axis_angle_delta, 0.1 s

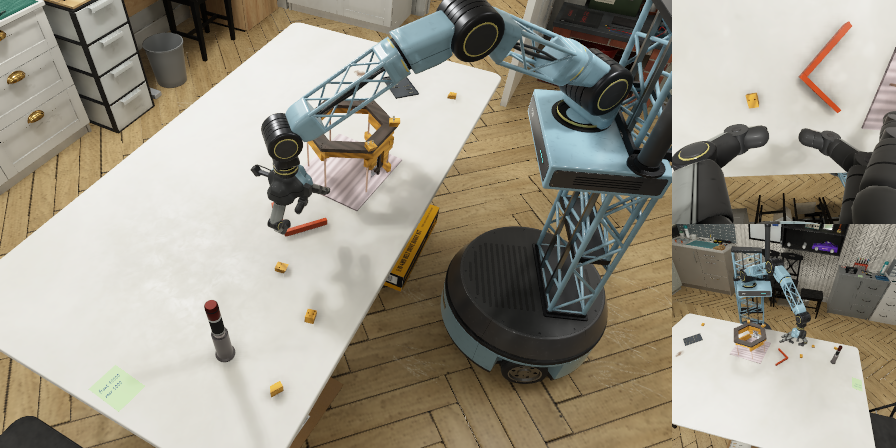R 817 373 144, -2 -5 -100, -38 -92 5, 36, tips 0 -31 158, 30 124 157, 0 28 160, -30 123 159. Base. Camera 581 1306 1154, 9 -67 -73, -99 -13 0

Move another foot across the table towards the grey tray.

position: 0.5 1.1 -0.5; rotation: 0.00 0.00 1.00 16.5; gripper: 3.6; thumb: 0.0 0.0 0.0; index: 0.0 0.0 0.1; middle: 0.0 -0.1 0.0; ring: 0.0 0.2 -0.2
